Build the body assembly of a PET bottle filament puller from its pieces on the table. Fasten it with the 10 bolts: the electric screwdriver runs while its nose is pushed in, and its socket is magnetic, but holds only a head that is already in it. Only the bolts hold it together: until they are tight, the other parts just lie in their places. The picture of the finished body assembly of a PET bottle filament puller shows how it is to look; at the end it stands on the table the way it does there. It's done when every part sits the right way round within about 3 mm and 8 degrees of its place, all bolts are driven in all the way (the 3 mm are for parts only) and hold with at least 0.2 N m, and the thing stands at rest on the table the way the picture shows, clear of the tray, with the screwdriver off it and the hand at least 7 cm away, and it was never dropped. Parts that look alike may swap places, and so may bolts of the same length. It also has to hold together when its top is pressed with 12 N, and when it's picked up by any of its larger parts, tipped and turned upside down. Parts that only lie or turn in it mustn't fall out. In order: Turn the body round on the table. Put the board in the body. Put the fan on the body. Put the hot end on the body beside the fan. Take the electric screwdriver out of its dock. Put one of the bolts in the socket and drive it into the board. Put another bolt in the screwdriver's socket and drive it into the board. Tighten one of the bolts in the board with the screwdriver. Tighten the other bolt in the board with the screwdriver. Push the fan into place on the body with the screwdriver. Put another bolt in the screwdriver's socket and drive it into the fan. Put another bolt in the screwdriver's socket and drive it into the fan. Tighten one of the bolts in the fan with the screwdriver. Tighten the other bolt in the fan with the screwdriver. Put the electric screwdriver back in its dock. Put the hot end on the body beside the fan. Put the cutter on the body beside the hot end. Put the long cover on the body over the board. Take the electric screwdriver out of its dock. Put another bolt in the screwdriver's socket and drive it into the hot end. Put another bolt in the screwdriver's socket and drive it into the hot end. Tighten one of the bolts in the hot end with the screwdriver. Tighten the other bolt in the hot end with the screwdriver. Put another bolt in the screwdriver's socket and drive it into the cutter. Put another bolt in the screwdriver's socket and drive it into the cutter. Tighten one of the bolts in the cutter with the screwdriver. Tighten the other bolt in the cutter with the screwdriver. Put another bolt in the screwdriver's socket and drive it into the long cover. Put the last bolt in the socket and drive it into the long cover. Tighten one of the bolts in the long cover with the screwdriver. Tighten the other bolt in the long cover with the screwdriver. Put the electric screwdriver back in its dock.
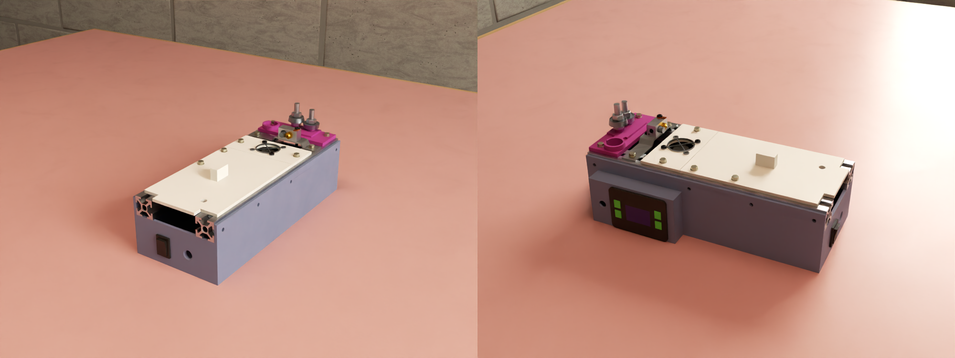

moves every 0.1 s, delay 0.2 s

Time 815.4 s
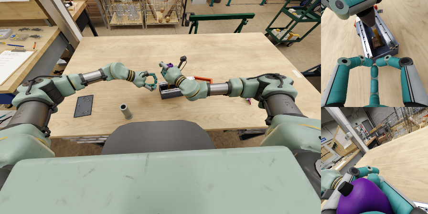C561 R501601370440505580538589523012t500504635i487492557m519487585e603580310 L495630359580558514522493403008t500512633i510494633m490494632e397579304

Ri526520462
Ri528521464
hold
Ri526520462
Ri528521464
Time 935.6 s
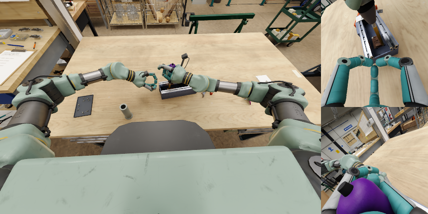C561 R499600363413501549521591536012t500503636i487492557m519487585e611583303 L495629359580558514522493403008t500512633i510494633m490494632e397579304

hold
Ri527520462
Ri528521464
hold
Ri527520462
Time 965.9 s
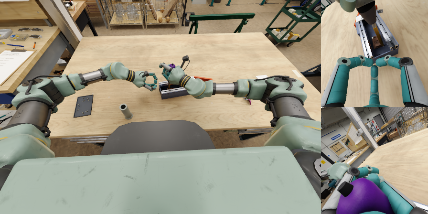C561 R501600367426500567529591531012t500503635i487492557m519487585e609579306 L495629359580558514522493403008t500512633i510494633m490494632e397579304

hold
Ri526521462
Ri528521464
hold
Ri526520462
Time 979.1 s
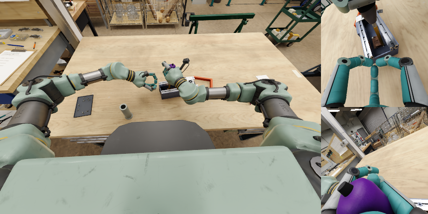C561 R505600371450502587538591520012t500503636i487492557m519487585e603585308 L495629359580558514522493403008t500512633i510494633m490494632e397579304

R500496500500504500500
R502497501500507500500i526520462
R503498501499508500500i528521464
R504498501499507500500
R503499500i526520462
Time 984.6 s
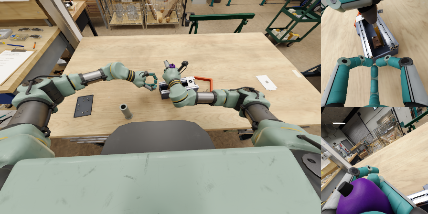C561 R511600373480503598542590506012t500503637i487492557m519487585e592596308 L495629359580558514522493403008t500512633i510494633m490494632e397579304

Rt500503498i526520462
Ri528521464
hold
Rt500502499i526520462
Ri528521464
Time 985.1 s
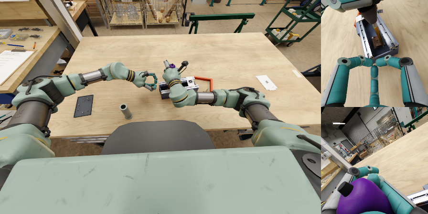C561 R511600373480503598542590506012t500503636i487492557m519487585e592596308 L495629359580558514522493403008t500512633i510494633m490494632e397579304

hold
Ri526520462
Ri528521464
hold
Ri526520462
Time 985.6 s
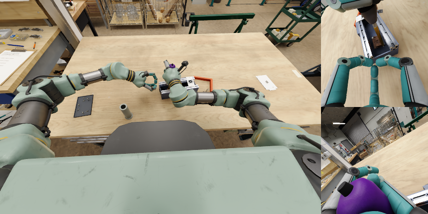C561 R511600373480503598542590506011t500502637i487492557m519487585e592596308 L495629359580558514522493403008t500512633i510494633m490494632e397579304

Ri528521464
hold
Ri526520462
Ri528521464
hold
Ri526520462
Ri528521464
hold
Ri526520462
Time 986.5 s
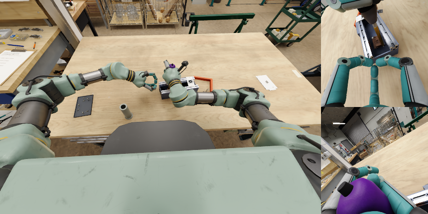C561 R511600373480503598542590506011t500502637i487492557m519487585e592596308 L495629359580558514522493403008t500512633i510494633m490494632e397579304

Ri528521464
hold
Ri526520462
Ri528521464
hold
Ri526520462
Ri528521464
hold
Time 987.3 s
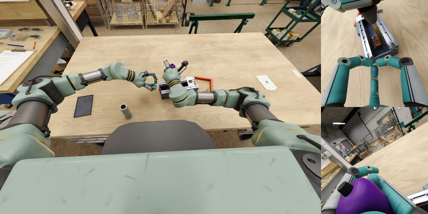C561 R511600373480503598542590506011t500502637i487492557m519487585e592596308 L495629359580558514522493403008t500512633i510494633m490494632e397579304

Ri526520462
Ri528521464
hold
Ri526520462
Ri528521464
hold
Ri526520462
Ri528521464
hold
Ri526520462
Ri528521464
hold
Ri526520462
Ri528521464
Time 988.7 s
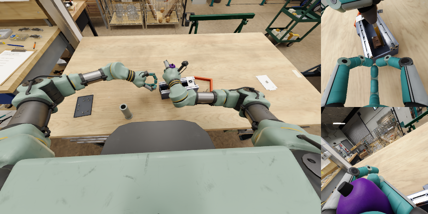C561 R511600373480503598542590506011t500502637i487492557m519487585e592596308 L495629359580558514522493403008t500512633i510494633m490494632e397579304

hold
Ri526520462
Ri528521464
hold
Ri526520462
Ri528521464
hold
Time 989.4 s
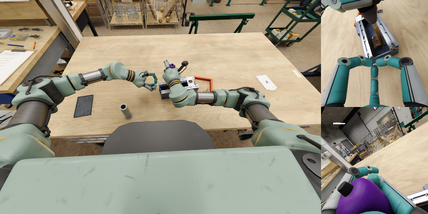C561 R511600373480503598542590506011t500502637i487492557m519487585e592596308 L495629359580558514522493403008t500512633i510494633m490494632e397579304

Ri526520462
Ri528521464
R500498499
R500497499i526520462
Ri528521464
R501497499
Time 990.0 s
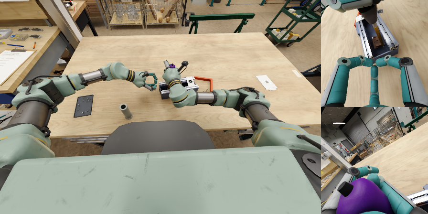C561 R511600373480503598542590506011t500502637i487492557m519487585e592596308 L495629359580558514522493403008t500512633i510494633m490494632e397579304

Ri526520462
Ri528521464
R501498499
R501499499i526520462
Ri528521464
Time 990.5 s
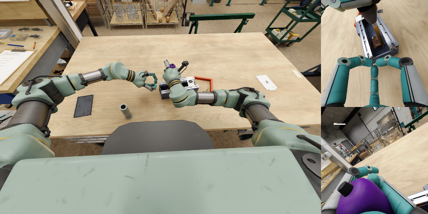C561 R511600373480502598542591507011t500502637i487492557m519487585e592596307 L495629359580558514522493403008t500512633i510494633m490494632e397579304

R500499499499500500500
Ri526520462
R499499499i528521464
hold
R499499499i526520462
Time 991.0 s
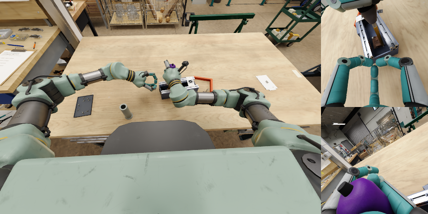C561 R511600373480503598542591506011t500502637i487492557m519487585e592596307 L495629359580558514522493403008t500512633i510494633m490494632e397579304

Ri528521464
hold
Ri526520462
Rt500503499i528521464
hold
Ri526520462
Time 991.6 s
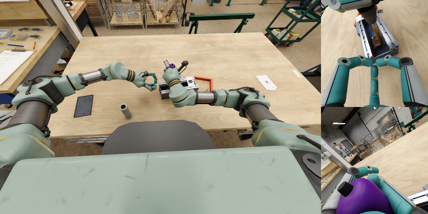C561 R511600373480503598542591506011t500502637i487492557m519487585e592596308 L495629359580558514522493403008t500512633i510494633m490494632e397579304

Ri528521464
hold
Ri526520462
Rt500504497i528521464
Rt500503498
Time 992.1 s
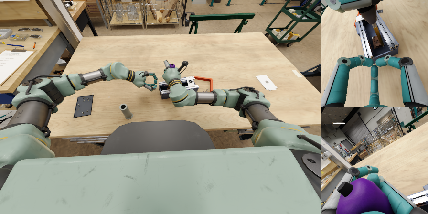C561 R511600373479503598542590506011t500502637i487492557m519487585e592596308 L495629359580558514522493403008t500512633i510494633m490494632e397579304

Ri526520462
Ri528521464
hold
Ri526520462
Ri528521464
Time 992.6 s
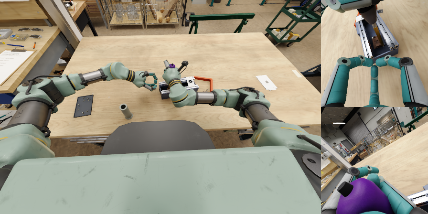C561 R511600373479503598542591506011t500503636i487492557m519487585e592596308 L495629359580558514522493403008t500512633i510494633m490494632e397579304

hold
Ri526520462
Ri528521464
hold
Ri526520462
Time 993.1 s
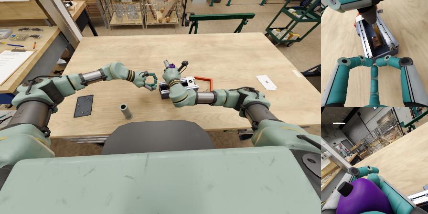C561 R511600373479503598542591506011t500502636i487492557m519487585e592596308 L495629359580558514522493403008t500512633i510494633m490494632e397579304

Ri528521464
hold
Ri526520462
Ri528521464
hold
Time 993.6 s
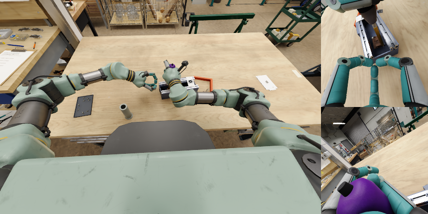C561 R511600373479503598542590506011t500502636i487492557m519487585e592596308 L495629359580558514522493403008t500512633i510494633m490494632e397579304

Ri526520462
Ri528521464
hold
Ri527520462
Ri528521464
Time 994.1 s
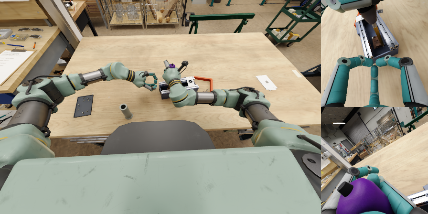C561 R511600373479503598542590506011t500502636i487492557m519487585e592596308 L495629359580558514522493403008t500512633i510494633m490494632e397579304

hold
Ri526520462
Ri528521464
hold
Ri527520462
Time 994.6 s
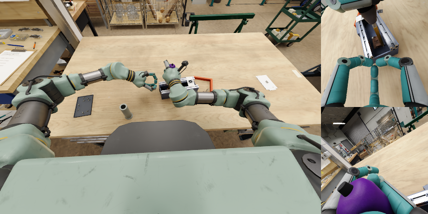C561 R511600373479503598542590506011t500502636i487492557m519487585e592596308 L495629359580558514522493403008t500512633i510494633m490494632e397579304

Ri528521464
hold
Ri526520462
Ri528521464
hold
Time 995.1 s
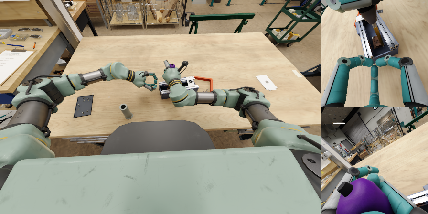C561 R511600373479503598542590506011t500502636i487492557m519487585e592596308 L495629359580558514522493403008t500512633i510494633m490494632e397579304

Ri527520462
Ri528521464
hold
Ri527520462
Ri528521464
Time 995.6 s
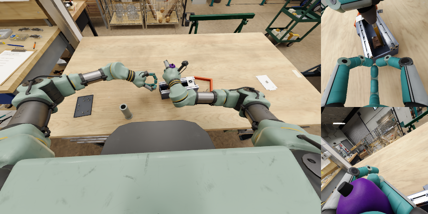C561 R511600373479503598542590506011t500502636i487492557m519487585e592596308 L495629359580558514522493403008t500512633i510494633m490494632e397579304

hold
Ri526520462
Ri528521464
hold
Ri527520462
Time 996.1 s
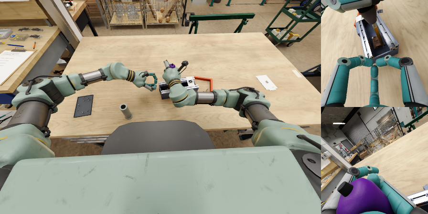C561 R511600373479503598542590506011t500502636i487492557m519487585e592596308 L495629359580558514522493403008t500512633i510494633m490494632e397579304

Ri528521464
hold
Ri526520462
Ri528521464
hold
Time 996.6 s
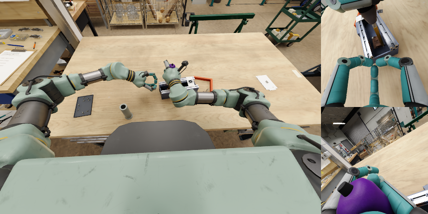C561 R511600373479503598542590506011t500502636i487492557m519487585e592596308 L495629359580558514522493403008t500512633i510494633m490494632e397579304

Ri527520462
Ri528521464
hold
Ri527520462
Ri528521464
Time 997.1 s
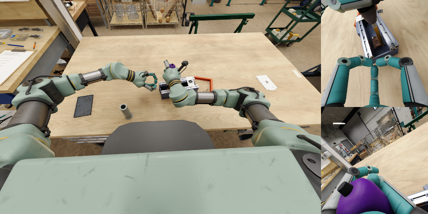C561 R511600373479503598542590506011t500502636i487492557m519487585e592596308 L495629359580558514522493403008t500512633i510494633m490494632e397579304

hold
Ri526520462
Ri528521464
hold
Ri527520462
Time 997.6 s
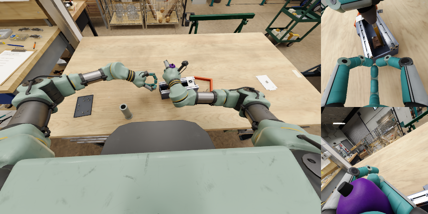C561 R511600373479503598542590506011t500502636i487492557m519487585e592596308 L495629359580558514522493403008t500512633i510494633m490494632e397579304

Ri528521464
hold
Ri526520462
Ri528521464
hold
Ri527520462
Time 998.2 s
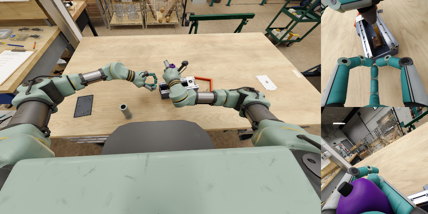C561 R511600373479503598542590506011t500502636i487492557m519487585e592596308 L495629359580558514522493403008t500512633i510494633m490494632e397579304

Ri528521464
hold
Ri527520462
Ri528521464
hold
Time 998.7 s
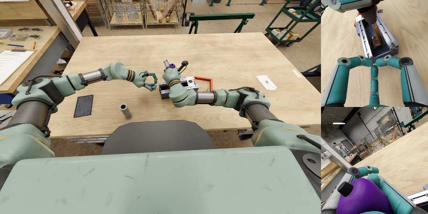C561 R511600373479503598542590506011t500502636i487492557m519487585e592596308 L495629359580558514522493403008t500512633i510494633m490494632e397579304

Ri526520462
Ri528521464
R499499499500498501500
R499499498500495502500t500502499i527520462
R498499498500493502500i528521464
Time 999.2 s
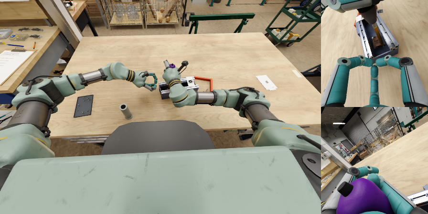C561 R511600373479503598542591506011t500502636i487492557m519487585e592596308 L495629359580558514522493403008t500512633i510494633m490494632e397579304

R498498498500492502500
R498498498500492502500i526520462
R499498498500492503500i528521464
R499498498500492503500
R498498497500492502500i527520462
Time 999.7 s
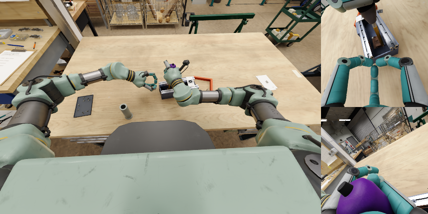C561 R509600372468502595539591511011t500502637i487492557m519487585e596592308 L495629359580558514522493403008t500512633i510494633m490494632e397579304

R498498497500492502500i528521464
R498498497500492502500
R498498498500492503500t500503499i526520462
R498498498500492502500i528521464
R498498498500494502500
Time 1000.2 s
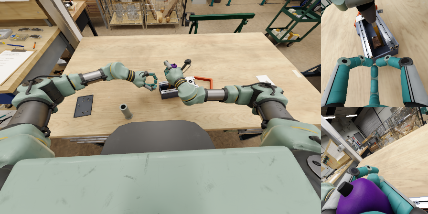C561 R508600372456501590535592516011t500502637i487492557m519487585e602588307 L495629359580558514522493403008t500512633i510494633m490494632e397579304

R499498498i526520462
R499498498500499501500t500504497i528521464
Rt500503498
Ri526520462
Ri528521464
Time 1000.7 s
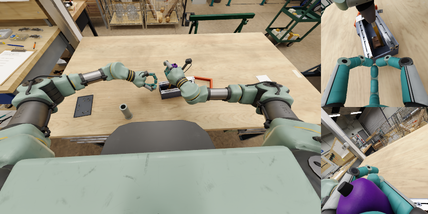C561 R508600371450500587532593518011t500502636i487492557m519487585e604586306 L495629359580558514522493403008t500512633i510494633m490494632e397579304

hold
Ri526520462
Ri528521464
hold
Rt500503499i526520462
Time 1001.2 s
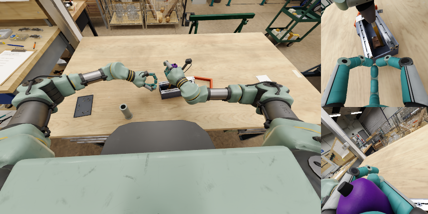C561 R507600371450500587532593518011t500502636i487492557m519487585e604586306 L495629359580558514522493403008t500512633i510494633m490494632e397579304

Ri528521464
hold
Ri526520462
Ri528521464
hold
Rt500504497i526520462
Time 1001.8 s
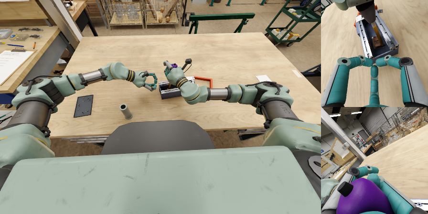C561 R507600371450500587532593518011t500502637i487492557m519487585e604586306 L495629359580558514522493403008t500512633i510494633m490494632e397579304

Rt500503498i528521464
hold
Ri526521462
Ri528521464
hold
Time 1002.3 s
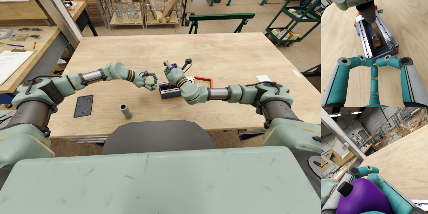C561 R507600371450500587532593519011t500503636i487492557m519487585e604586306 L495629359580558514522493403008t500512633i510494633m490494632e397579304

Ri526521462
Ri528521464
hold
Ri526520462
Ri528521464
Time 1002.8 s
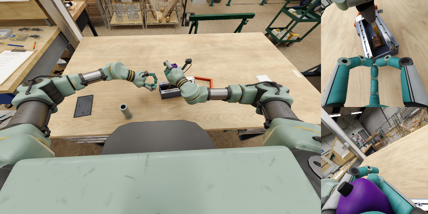C561 R507600371450500587532593519011t500503636i487492557m519487585e604586306 L495629359580558514522493403008t500512633i510494633m490494632e397579304

hold
Ri526520462
Ri528521464
hold
Ri526521462
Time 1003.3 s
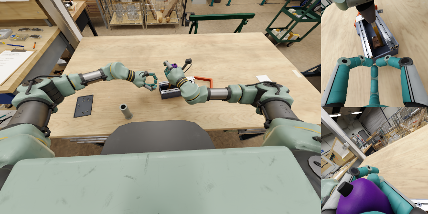C561 R507600371450500587532593519011t500503636i487492557m519487585e604586306 L495629359580558514522493403008t500512633i510494633m490494632e397579304

Ri528521464
hold
Ri526520462
Ri528521464
hold
Ri526520462
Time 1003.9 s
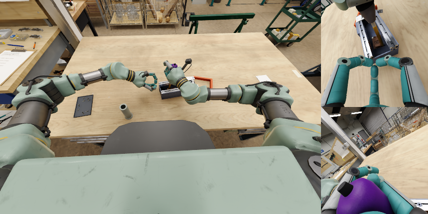C561 R507600371450500587532593519011t500503636i487492557m519487585e604586306 L495629359580558514522493403008t500512633i510494633m490494632e397579304

Ri528521464
hold
Ri526520462
Ri528521464
hold
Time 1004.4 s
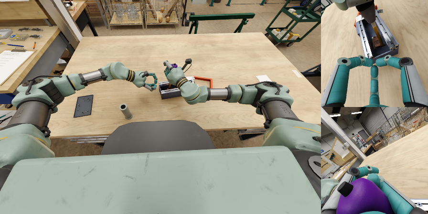C561 R507600371450500587532593519011t500503636i487492557m519487585e604586306 L495629359580558514522493403008t500512633i510494633m490494632e397579304

Ri526521462
Ri528521464
hold
Ri526521462
Ri528521464
